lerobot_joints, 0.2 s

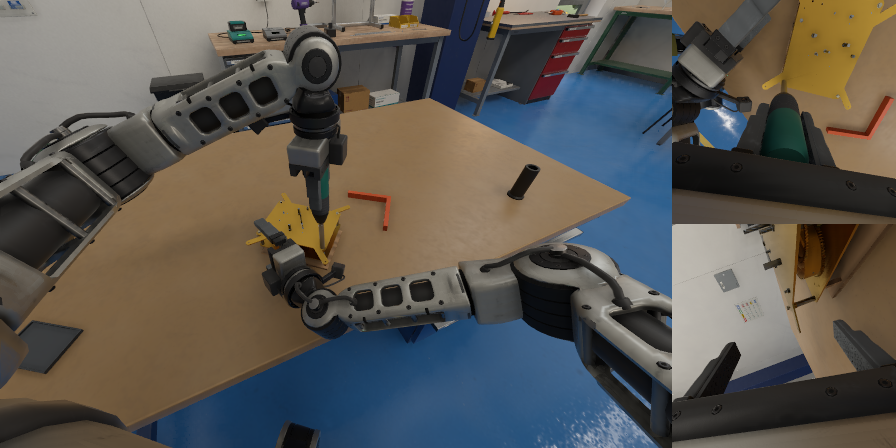R joints 67 -3 -115 88 -31 -49 -154, 408 236 99, 60 78 -18, -17 -9 -98, 107. L joints 78 31 -65 96 81 -110 149, 456 132 217, 0 0 -100, 100 -3 0, 34. Torso joints 384. Base. Head 14 45. Camera 118 19 500, 69 17 -71, 24 -97 0
{"right_j1.pos": 67.0, "right_j2.pos": -3.3, "right_j3.pos": -115.4, "right_j4.pos": 88.4, "right_j5.pos": -30.6, "right_j6.pos": -48.9, "right_j7.pos": -154.0, "right_grip.pos": 97, "left_j1.pos": 77.8, "left_j2.pos": 31.3, "left_j3.pos": -64.6, "left_j4.pos": 96.5, "left_j5.pos": 81.3, "left_j6.pos": -109.7, "left_j7.pos": 149.4, "left_grip.pos": 31, "t1.pos": 384.4, "forward.pos": 0.0, "left.pos": 0.0, "turn_left.pos": 0.0, "pan.pos": 13.7, "tilt.pos": 45.0}

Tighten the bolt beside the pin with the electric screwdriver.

{"right_j1.pos": 67.0, "right_j2.pos": -3.4, "right_j3.pos": -115.3, "right_j4.pos": 88.2, "right_j5.pos": -30.6, "right_j6.pos": -48.7, "right_j7.pos": -154.0, "right_grip.pos": 97, "left_j1.pos": 77.1, "left_j2.pos": 31.5, "left_j3.pos": -65.0, "left_j4.pos": 96.4, "left_j5.pos": 81.0, "left_j6.pos": -109.1, "left_j7.pos": 149.0, "left_grip.pos": 0, "t1.pos": 383.9, "forward.pos": 0.1, "left.pos": -0.1, "turn_left.pos": 0.0, "pan.pos": 13.7, "tilt.pos": 45.0}
